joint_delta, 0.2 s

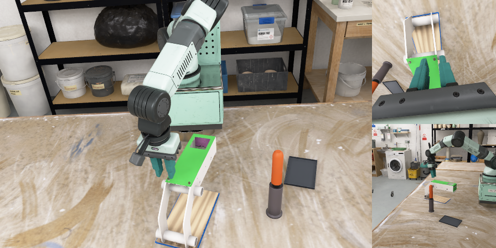R joints -25 55 -47 83 40 70 166, 532 -42 980, -15 4 -99, -26 -97 0, 24. Camera 1247 88 1579, -84 -8 -54, -4 100 -8

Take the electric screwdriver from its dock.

R481488510509479489450503
